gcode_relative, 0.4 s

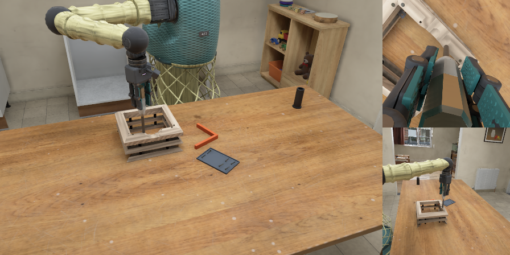R 683 -534 250, -1 2 -100, 35 -94 -2, 31. Base. Camera 1705 -862 816, -74 39 -54, 46 89 1

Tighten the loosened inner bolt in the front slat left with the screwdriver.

G91 G1 X-0.1 Y0.2 Z-0.4 A0.0 B0.0 C0.0 S0.4
